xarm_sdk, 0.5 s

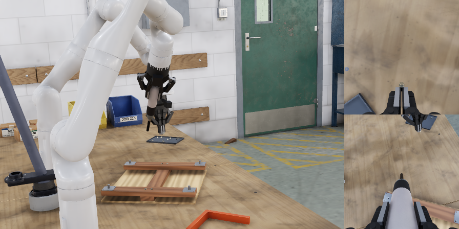R 410 107 302, 0 57 -82, 95 -25 -18, 32. L 530 430 90, -2 -22 -97, -98 -19 6, 2. Camera -75 -1509 584, 31 93 -21, 94 -33 -5
right.set_servo_cartesian([409.5, 107.3, 301.6, -167.6, -32.9, 68.4])
right.set_gripper_position(316)
left.set_servo_cartesian([530.1, 429.6, 89.6, 176.5, -12.4, -78.6])
left.set_gripper_position(17)

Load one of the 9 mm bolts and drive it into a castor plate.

right.set_servo_cartesian([409.5, 107.2, 302.7, -167.6, -33.1, 68.4])
right.set_gripper_position(0)
left.set_servo_cartesian([454.4, 345.7, 109.6, 171.4, -29.0, -77.1])
left.set_gripper_position(0)
